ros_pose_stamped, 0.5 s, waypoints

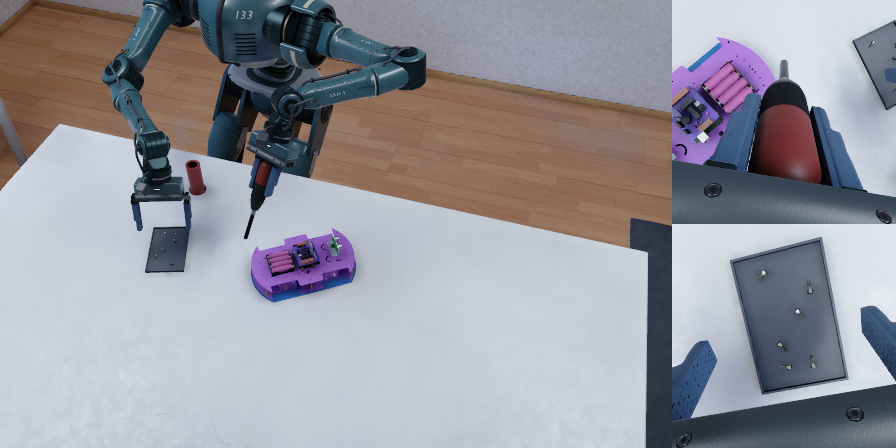R 587 96 83, 32 19 -93, 50 -86 0, 110. L 479 328 233, 52 -7 -85, -14 -99 0, 35. Base. Camera 1404 1029 1378, -59 -32 -74, -48 88 0
right_pose: {position: {x: 0.5870, y: 0.0962, z: 0.0833}, orientation: {x: -0.948, y: -0.256, z: -0.184, w: 0.050}}
right_gripper: {position: 0.1100}
left_pose: {position: {x: 0.4794, y: 0.3277, z: 0.2328}, orientation: {x: 0.960, y: -0.066, z: 0.272, w: 0.017}}
left_gripper: {position: 0.0354}
base: {forward: 0.0000, left: 0.0000, turn_left: 0.000}

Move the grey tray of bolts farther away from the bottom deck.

right_pose: {position: {x: 0.5932, y: 0.0978, z: 0.0138}, orientation: {x: -0.948, y: -0.257, z: -0.184, w: 0.050}}
left_pose: {position: {x: 0.4791, y: 0.3276, z: 0.2339}, orientation: {x: 0.960, y: -0.066, z: 0.273, w: 0.017}}
left_gripper: {position: 0.0001}
base: {forward: 0.0000, left: 0.0001, turn_left: 0.000}
